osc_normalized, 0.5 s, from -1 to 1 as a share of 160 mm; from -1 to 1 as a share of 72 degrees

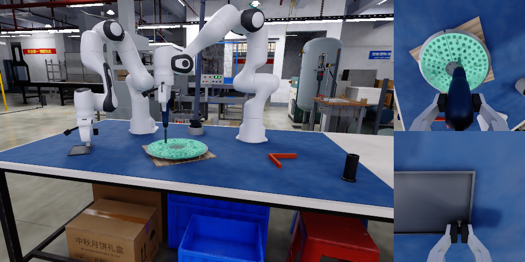R 422 -486 19, 0 0 -100, -84 -54 1, 5. L 381 -67 220, 1 0 -100, -97 -25 -1, 36. Camera 1406 326 380, -95 -21 -24, -22 97 1

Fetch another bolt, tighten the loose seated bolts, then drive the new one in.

[0.000, 0.006, 0.011, 0.000, 0.000, 0.000, 0.81, 0.006, 0.001, -0.027, 0.000, 0.000, 0.000, 0.33]
